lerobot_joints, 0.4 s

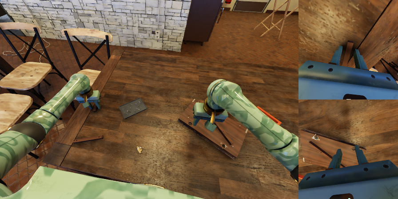R joints 42 33 -50 110 101 -135 106, 413 -173 893, 0 0 -100, 0 100 0, 40. L joints 34 34 -23 67 72 -104 51, 489 403 776, 0 0 -100, -24 97 0, 36. Torso joints 367. Base. Camera 130 12 1396, 60 10 -79, 16 -99 0
{"right_j1.pos": 42.2, "right_j2.pos": 32.9, "right_j3.pos": -49.6, "right_j4.pos": 110.2, "right_j5.pos": 100.6, "right_j6.pos": -135.2, "right_j7.pos": 105.9, "right_grip.pos": 36, "left_j1.pos": 33.6, "left_j2.pos": 34.0, "left_j3.pos": -22.8, "left_j4.pos": 66.8, "left_j5.pos": 72.4, "left_j6.pos": -104.2, "left_j7.pos": 51.3, "left_grip.pos": 32, "t1.pos": 367.0, "forward.pos": 0.0, "left.pos": 0.0, "turn_left.pos": 0.0}

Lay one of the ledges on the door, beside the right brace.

{"right_j1.pos": 42.2, "right_j2.pos": 32.9, "right_j3.pos": -49.6, "right_j4.pos": 110.2, "right_j5.pos": 100.6, "right_j6.pos": -135.2, "right_j7.pos": 105.9, "right_grip.pos": 36, "left_j1.pos": 33.4, "left_j2.pos": 34.1, "left_j3.pos": -22.8, "left_j4.pos": 66.9, "left_j5.pos": 72.3, "left_j6.pos": -104.0, "left_j7.pos": 51.3, "left_grip.pos": 0, "t1.pos": 367.0, "forward.pos": 0.0, "left.pos": 0.1, "turn_left.pos": 0.0}
